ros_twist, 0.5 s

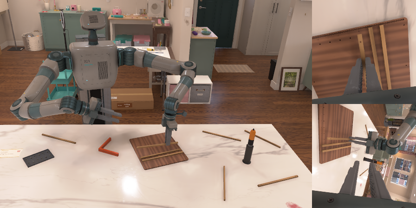R 650 37 1054, 0 91 -42, 0 42 91, 24. L 617 336 818, 0 -4 -100, 100 -1 0, 8. Base. Camera 1899 -187 1775, -84 29 -45, 31 95 3

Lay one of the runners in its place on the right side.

right_twist: {linear: {x: 0.001, y: 0.000, z: 0.000}, angular: {x: 0.00, y: 0.00, z: 0.00}}
right_gripper: {position: 0.024}
left_twist: {linear: {x: 0.004, y: 0.009, z: -0.035}, angular: {x: 0.04, y: 0.00, z: 0.05}}
left_gripper: {position: 0.000}
cmd_vel: {linear: {x: 0.000, y: 0.000}, angular: {z: 0.000}}
